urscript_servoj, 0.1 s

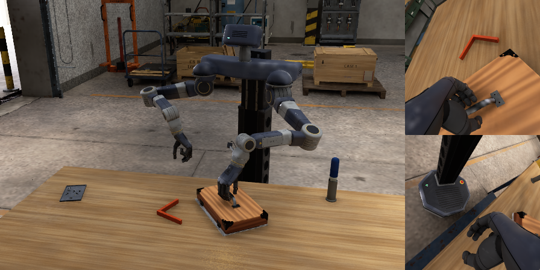R joints 60 76 -99 112 89 -78 -75, 356 -192 99, 26 -24 -94, -53 77 -35, 28, tips 15 25 124, 24 68 126, 6 68 125, -10 40 66, -21 40 59. L joints 47 68 -86 85 66 -68 4, 532 189 86, -19 13 -97, -82 52 23, 28, tips 15 -26 124, 21 -69 125, 4 -69 125, -13 -69 122, -28 -72 110. Torso joints 553. Base. Camera 1917 913 946, -79 -49 -35, -52 85 -1
servoj([1.0496, 1.3325, -1.7303, 1.9552, 1.5484, -1.3604, -1.3157]) # right
rq_move(181) # right
set_thumb([0.015, 0.025, 0.124]) # right
set_index([0.024, 0.068, 0.126]) # right
set_middle([0.006, 0.068, 0.125]) # right
set_ring([-0.010, 0.040, 0.066]) # right
set_little([-0.021, 0.040, 0.059]) # right
servoj([0.8239, 1.1859, -1.5033, 1.4763, 1.1443, -1.1857, 0.0680]) # left
rq_move(180) # left
set_thumb([0.015, -0.026, 0.124]) # left
set_index([0.021, -0.069, 0.125]) # left
set_middle([0.004, -0.069, 0.125]) # left
set_ring([-0.013, -0.069, 0.122]) # left
set_little([-0.028, -0.072, 0.110]) # left
set_torso([0.553])
set_base([0.000, 0.000, 0.0000])

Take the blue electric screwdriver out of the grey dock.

servoj([1.0497, 1.3339, -1.7285, 1.9562, 1.5501, -1.3615, -1.3152]) # right
rq_move(180) # right
set_index([0.024, 0.069, 0.126]) # right
servoj([0.8225, 1.2300, -1.4851, 1.4965, 1.1802, -1.2155, 0.0831]) # left
rq_move(146) # left
set_thumb([0.015, -0.020, 0.124]) # left
set_index([0.021, -0.075, 0.125]) # left
set_middle([0.004, -0.075, 0.125]) # left
set_ring([-0.013, -0.075, 0.122]) # left
set_little([-0.028, -0.077, 0.110]) # left
set_base([0.000, 0.000, -0.0002])
